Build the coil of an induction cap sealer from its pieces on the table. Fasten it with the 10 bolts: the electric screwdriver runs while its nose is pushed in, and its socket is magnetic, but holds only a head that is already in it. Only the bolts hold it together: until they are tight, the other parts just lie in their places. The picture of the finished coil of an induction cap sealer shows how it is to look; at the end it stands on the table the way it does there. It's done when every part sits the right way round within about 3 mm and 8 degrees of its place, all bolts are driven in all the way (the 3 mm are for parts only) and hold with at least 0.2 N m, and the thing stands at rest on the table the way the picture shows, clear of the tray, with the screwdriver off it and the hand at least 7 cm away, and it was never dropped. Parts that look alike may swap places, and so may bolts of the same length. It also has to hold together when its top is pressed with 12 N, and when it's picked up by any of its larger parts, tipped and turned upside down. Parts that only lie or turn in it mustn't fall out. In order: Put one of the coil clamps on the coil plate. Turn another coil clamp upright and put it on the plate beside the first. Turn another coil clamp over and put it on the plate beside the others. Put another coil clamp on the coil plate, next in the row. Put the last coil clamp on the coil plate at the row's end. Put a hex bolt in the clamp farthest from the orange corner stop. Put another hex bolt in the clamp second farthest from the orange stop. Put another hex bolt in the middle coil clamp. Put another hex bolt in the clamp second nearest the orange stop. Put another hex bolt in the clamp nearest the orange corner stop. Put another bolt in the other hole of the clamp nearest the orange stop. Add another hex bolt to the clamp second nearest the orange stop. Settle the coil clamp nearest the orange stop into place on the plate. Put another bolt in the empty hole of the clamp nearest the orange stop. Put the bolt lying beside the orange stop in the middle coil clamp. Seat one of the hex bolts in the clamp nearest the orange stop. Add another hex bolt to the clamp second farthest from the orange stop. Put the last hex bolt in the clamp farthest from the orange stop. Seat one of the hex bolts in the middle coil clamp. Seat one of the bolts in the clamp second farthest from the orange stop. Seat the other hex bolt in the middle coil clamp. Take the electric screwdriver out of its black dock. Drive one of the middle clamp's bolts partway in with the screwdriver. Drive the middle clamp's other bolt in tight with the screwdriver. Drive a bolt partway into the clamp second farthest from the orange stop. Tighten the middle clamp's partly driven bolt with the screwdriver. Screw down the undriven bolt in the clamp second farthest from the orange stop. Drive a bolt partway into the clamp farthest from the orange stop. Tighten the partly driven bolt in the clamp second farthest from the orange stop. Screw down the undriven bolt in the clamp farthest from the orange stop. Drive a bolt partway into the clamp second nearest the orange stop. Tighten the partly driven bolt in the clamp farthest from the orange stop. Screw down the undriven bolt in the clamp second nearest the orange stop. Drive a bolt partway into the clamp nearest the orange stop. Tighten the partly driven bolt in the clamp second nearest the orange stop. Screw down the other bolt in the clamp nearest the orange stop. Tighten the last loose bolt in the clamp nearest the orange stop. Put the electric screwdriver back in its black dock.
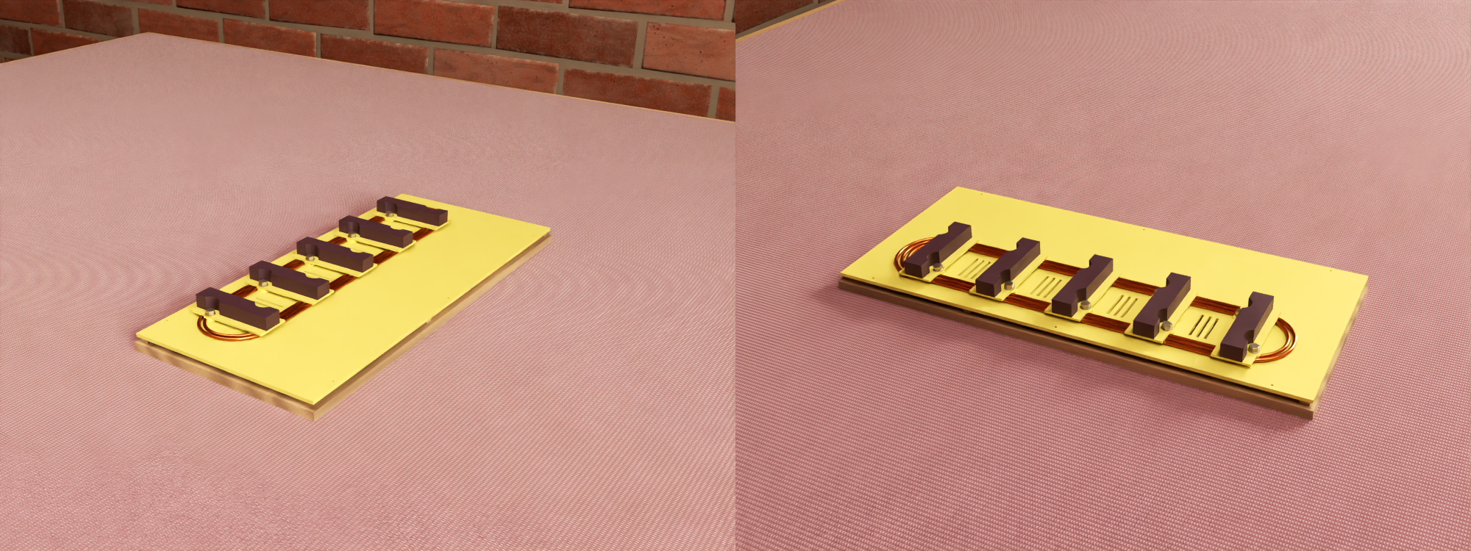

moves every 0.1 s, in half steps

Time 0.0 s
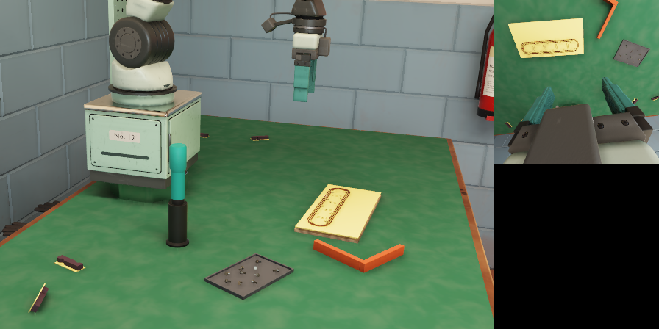C518 R532562572500600500477500403094e471456600

hold
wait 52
R500492498
R497488496
R488498478
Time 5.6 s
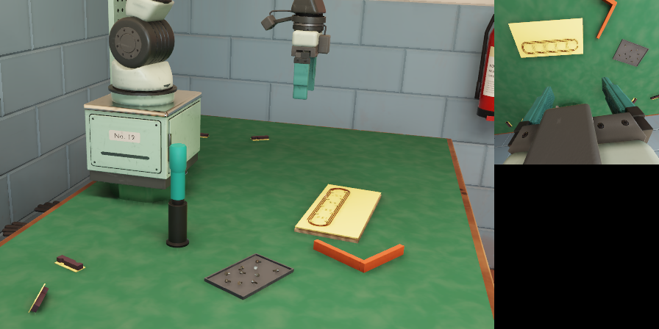C518 R531561571500600500477500403094e470456600

R475514454
R462528436500502500500
R455534425500504500493
R452536419500506500500
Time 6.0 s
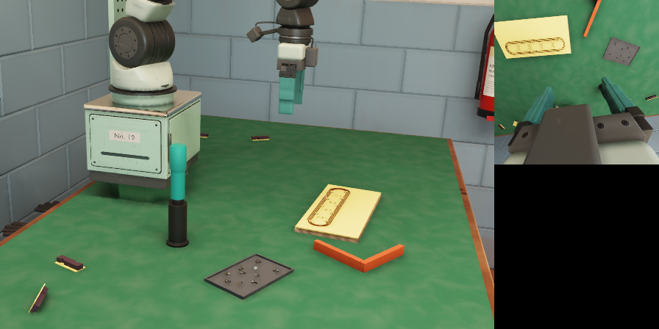C518 R523567557500600500475500403090e471457595

R452538417500508500500
R452538417500508500493
R456538419498508500500
R452538419498508500493
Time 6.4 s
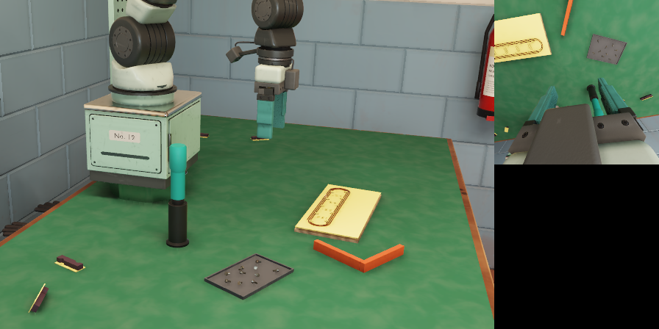C518 R513575539500600500469500405074e473461585

R449538422500508500500
R445538425500508500493
R439540426500506500500
R435538437500506500493
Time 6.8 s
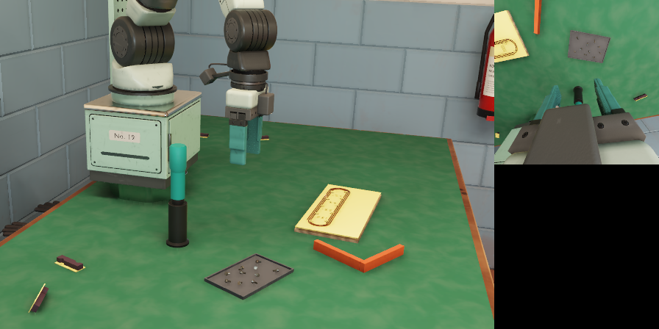C518 R500584523500600501464501407060e472466573

R430540442498508500500
R425542449498508500493
R421544456500508500500
R416544467500508500493
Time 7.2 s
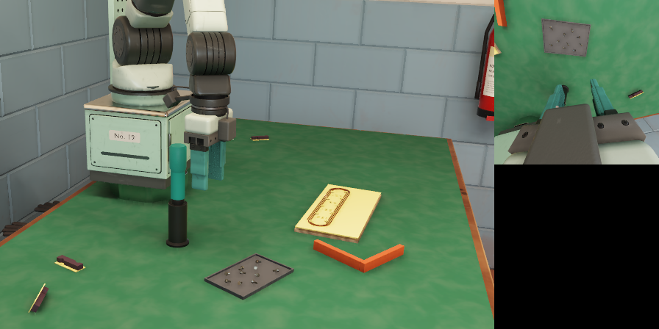C518 R485592513500600500459500409052e467471562

R416542477500508500500
R414542486500508500500
R413542492498508500500
R412540498498508500500
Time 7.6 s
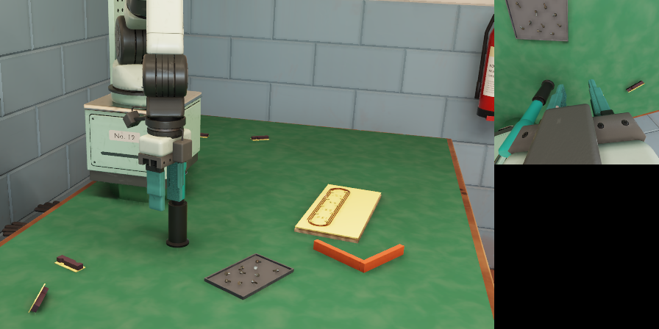C518 R464603509500600500453500412045e459475554

R407540503500508500500
R406542507500508500503
R408542509500508500500
R406542511500506500500
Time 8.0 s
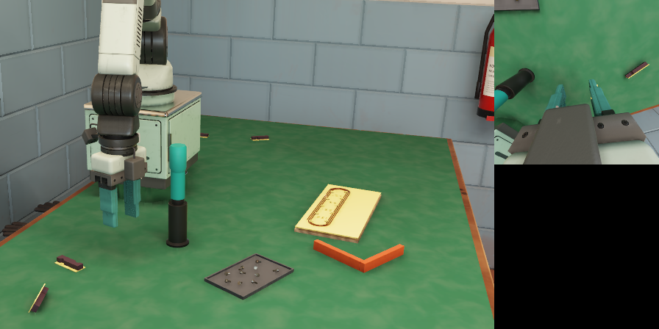C518 R443612511501600500448501415048e446479547

R406542511500506500497
R412546510500506502500
R420548509
R436544508500502500500
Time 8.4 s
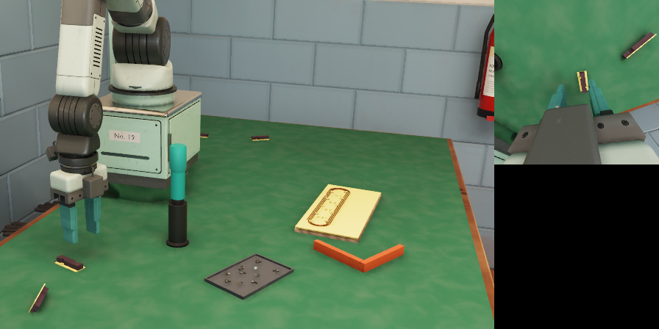C518 R425622513500600501445501417044e432486541

R456538506
R478528502
R494518499
R500510500
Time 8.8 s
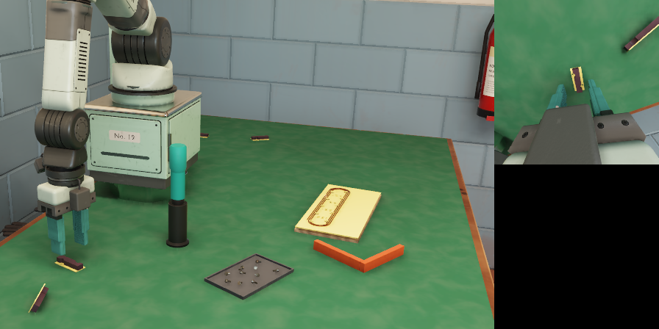C518 R421627514501600500445501417044e426491538

R500504500
hold
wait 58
R500504500500502500493
R498514500
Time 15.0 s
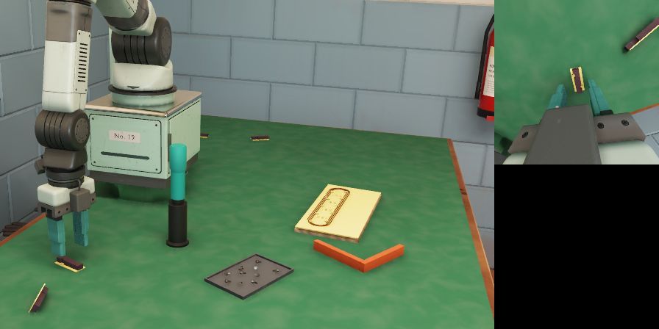C518 R421628513500600500444501417039e426491538

R498526500500500500493
R498532498498500500500
R498528498498502500493
R500518498
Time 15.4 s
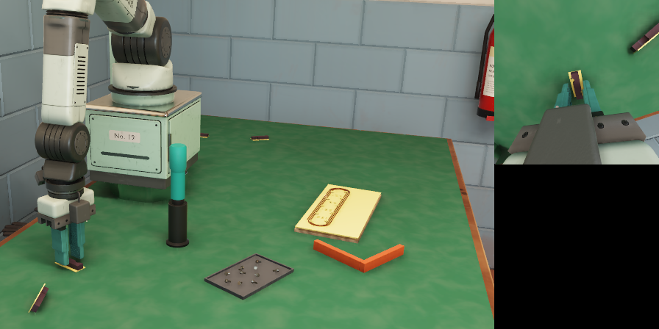C518 R420634513500600500443500418025e425496535

R500512500
hold
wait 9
R500500500500500500493
hold
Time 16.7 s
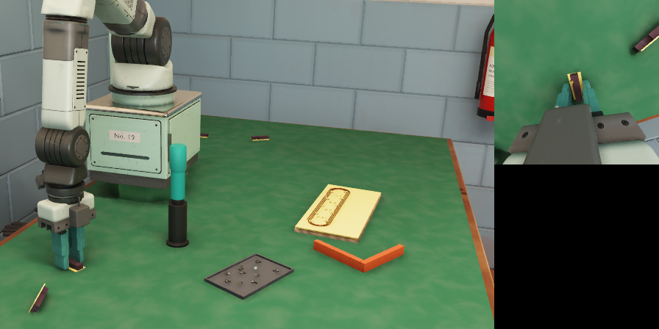C518 R420635513500600500443500418025e425498535

hold
hold
R500500500500500500493
hold
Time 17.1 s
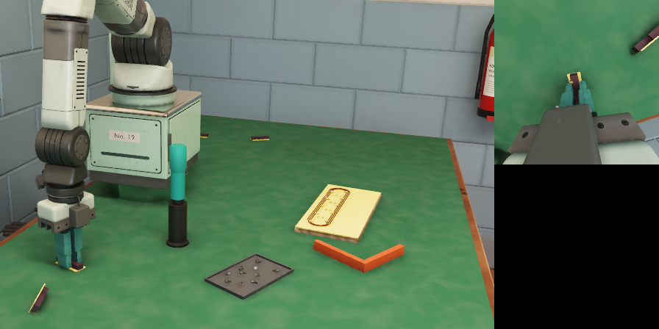C518 R420635513500600500443500418013e425498535

R500500500500500500495
hold
hold
R500500500500500500504
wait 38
R500490500
R502478500
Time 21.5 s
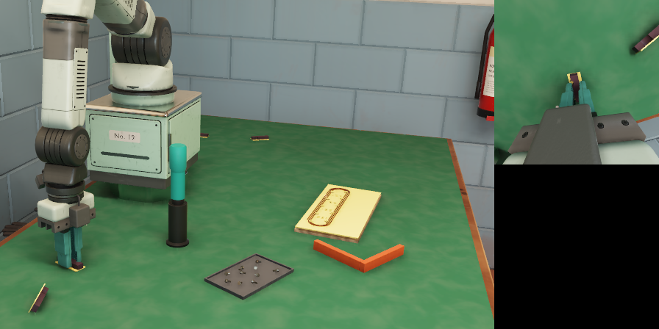C518 R420635513500600500443500418013e425497535

R522464498
R550454493500498500500
R573456486
R587470484502496500500
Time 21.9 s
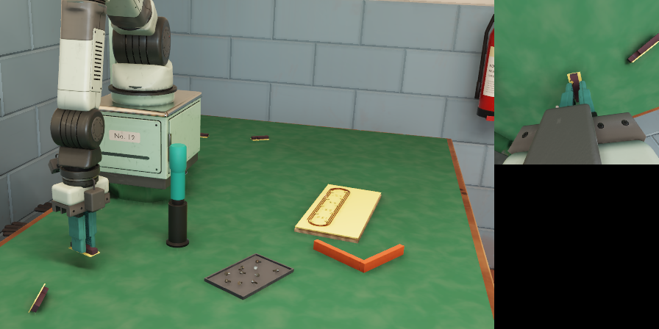C518 R430626512500600499444500417013e434490538

R596482482502494500500
R601490483500496500500
R603494485500496500500
R597496486500494500500
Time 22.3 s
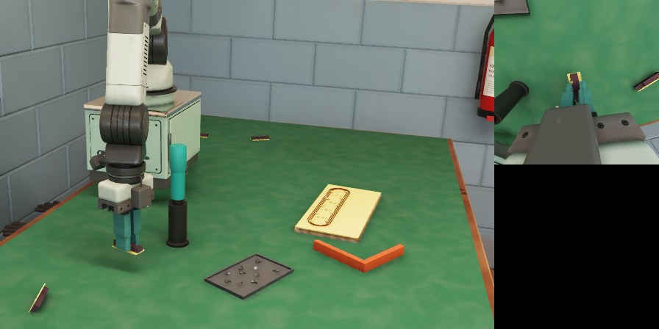C518 R452623508500600500447500415013e451489540

R599498488498494500500
R600500490500494498500
R601502495500494498500e574512517
R600502504500494500500
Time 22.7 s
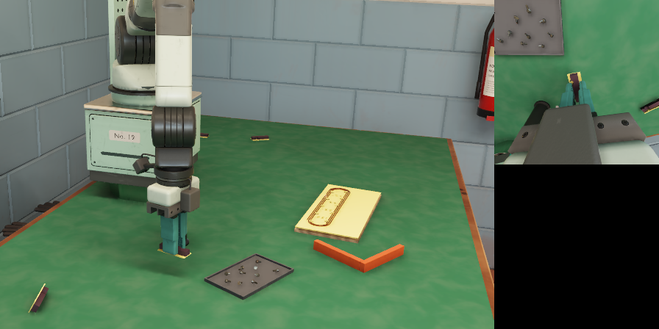C518 R474623506501600500451500413013e467491542

R600502514
R598500524500496500500
R596500535498494498500
R592500544500494498500
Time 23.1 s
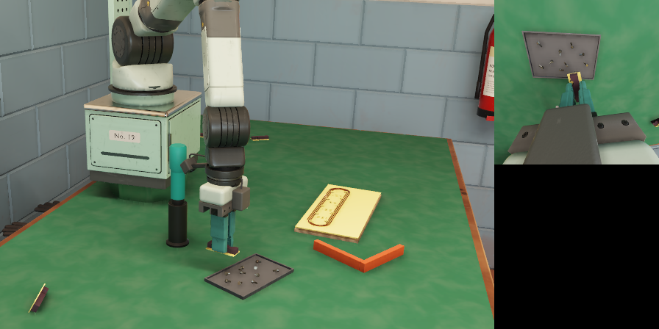C518 R493623510500600500454500411013e482493549

R585500553500494500500
R581498562500494500500
R576498571500494500500
R569500575500496500500
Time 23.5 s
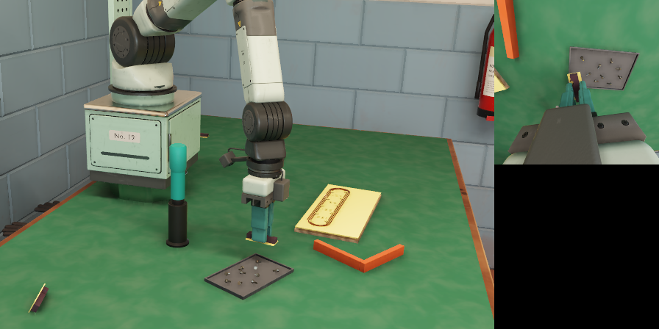C518 R513623524500600500458500409013e494492559

R564500582500496500500
R559498587500494500500
R556500591502494500500
R551502588502494500500
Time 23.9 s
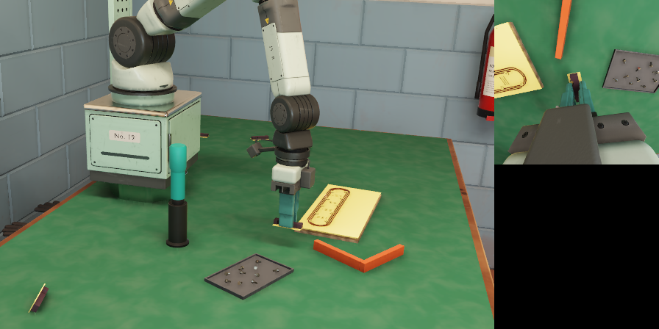C518 R525623541500600499461500408013e503491571

R551504588500494500500
R553506586500496500500
R554512583500496500500
R553520578
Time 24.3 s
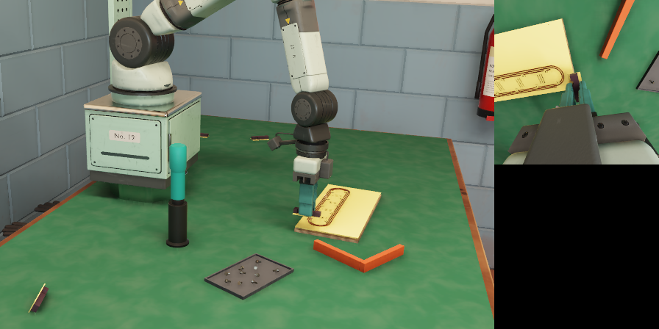C518 R536624560500600500465500406013e511492585

R542526563500498498500
R525530536
R511526514
R503518504
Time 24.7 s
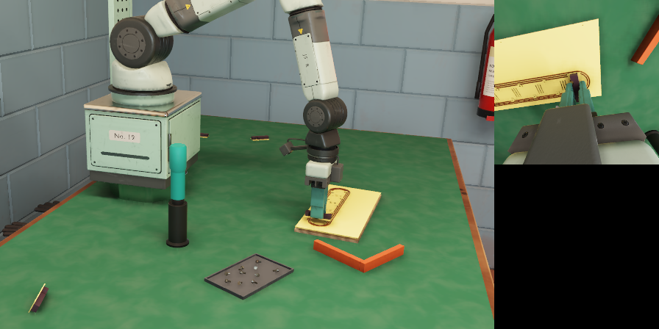C518 R544630571501600499466500406013e516497590

R500508500
hold
hold
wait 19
R502498498
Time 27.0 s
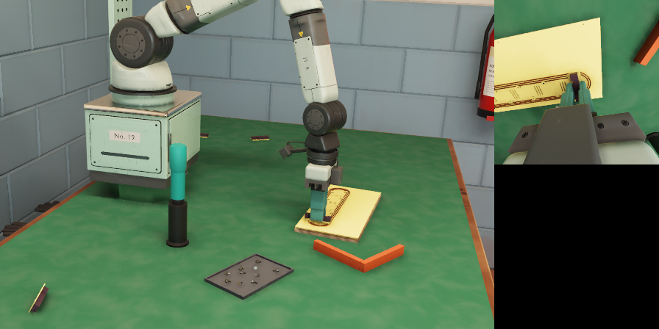C518 R544631571501600500466500406013e517498590

R504498497
R502502498
R500504500
hold
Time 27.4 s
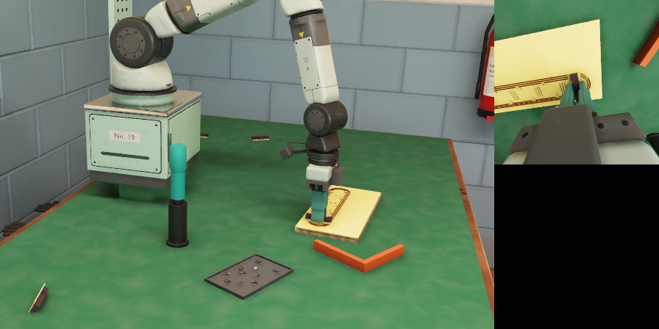C518 R545631571501600499466500406013e517498590

hold
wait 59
R500500500500500502514
R500500500500500502508
R500500500500500500500
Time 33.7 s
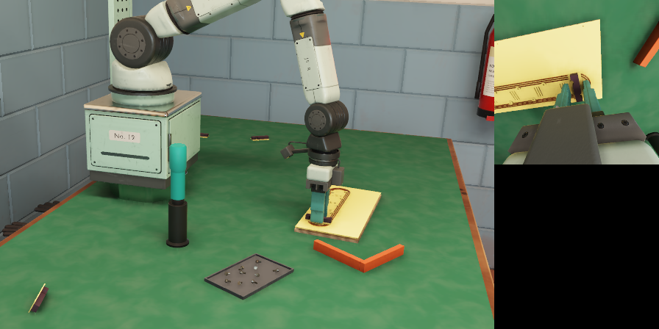C518 R545631571500600500466500406027e517498590

hold
hold
hold
R500496500
R500486500
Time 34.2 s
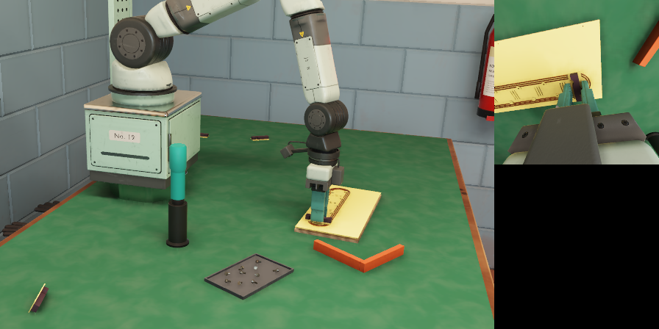C518 R545631571500600500466500406021e517498590

R494476491
R482466471500502500500
R470468447500506502500
R458476426501510504500
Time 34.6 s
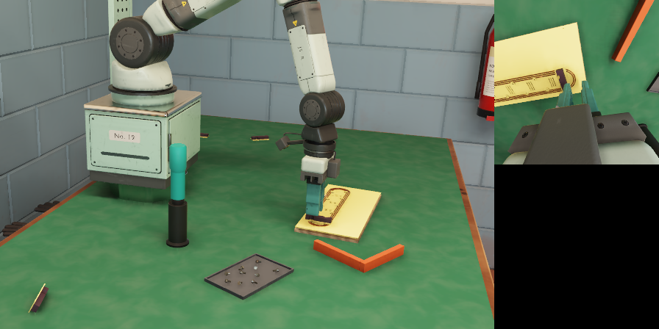C518 R540624562500600500463500407021e513493587

R452486415501514506500
R451490411499518508500
R448496408498522511500
R447500410500524510500
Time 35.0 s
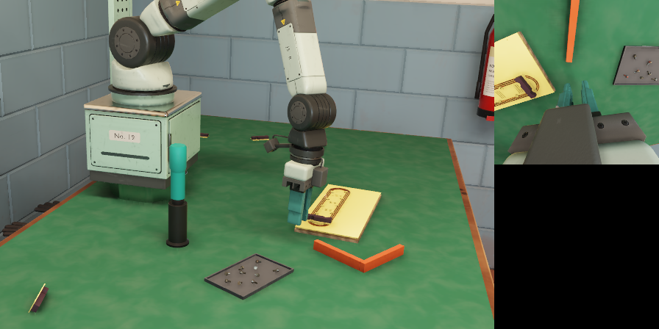C518 R529623543493600500450497413021e508493577

R445502413500524510500
R447504410498524511500
R449502412496524511503
R443500411496524513500
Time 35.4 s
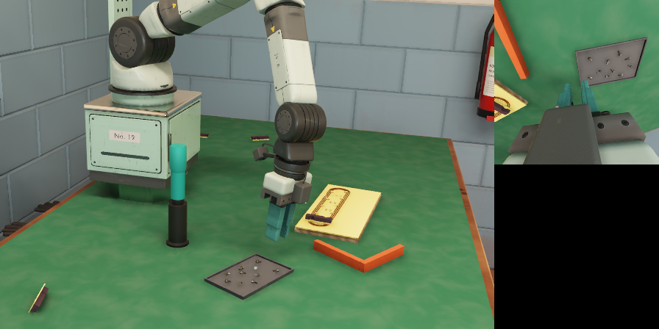C518 R517623524485599501435491424022e506498568

R439500414496524511500
R436502416496524511496
R430504419494524509495
R429504424489522506500
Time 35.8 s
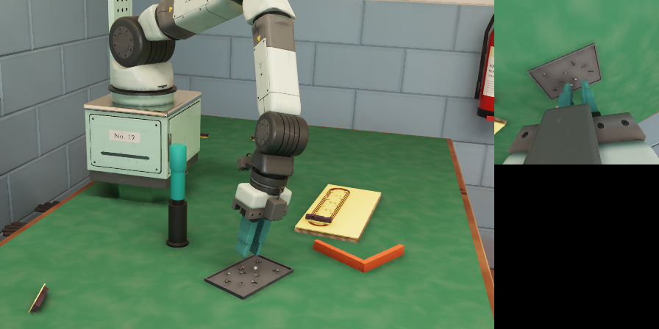C518 R502624506478598500424483438019e503504559

R424502429484520503500
R416498432478520500500
R412496441473516497500
R409496448469516498500
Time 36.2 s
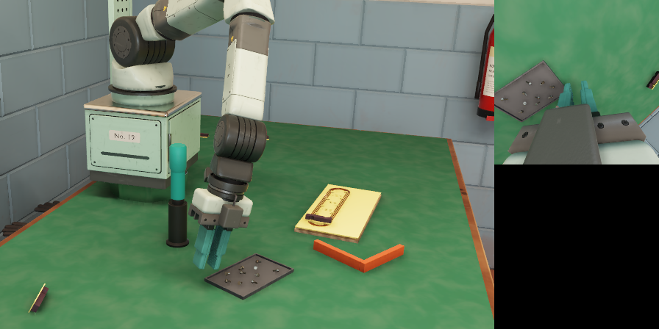C518 R483623492478597487416474452019e497504553

R408498454467516498500
R405496459467514500500
R402496467467512500500
R400498478466512502500
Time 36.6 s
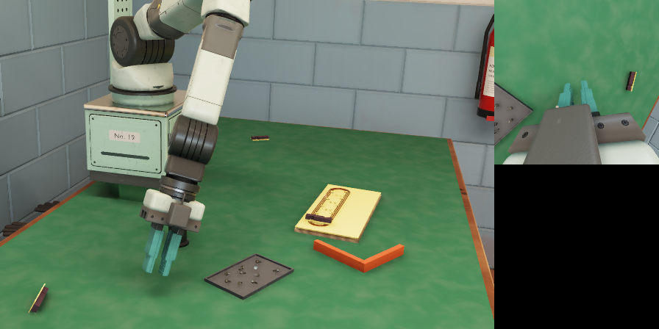C518 R462623483476591466411465470019e490502549

R399498482466512504500
R399500482466512504500
R399502482464510505500
R401506484465506507500e454526460
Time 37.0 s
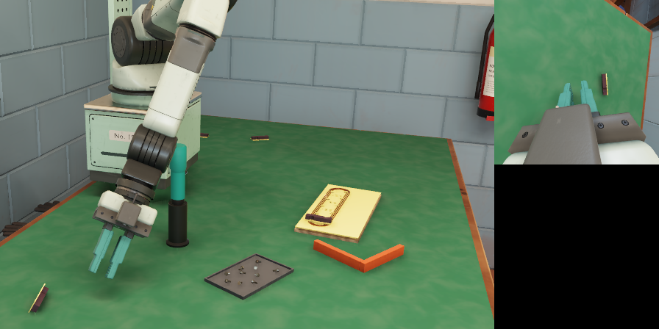C518 R440623480469578446411456487019e483504543

R402510486469502506500
R408518487476500504500
R419526489484500503500
R448532493492500501500
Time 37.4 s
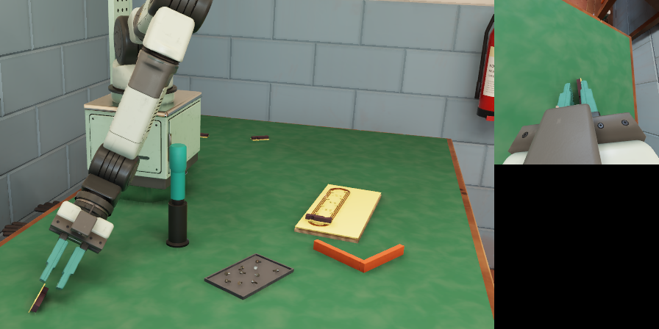C518 R421627477466568435412452495019e471512533

R471530497
R487520498
R496510501
hold
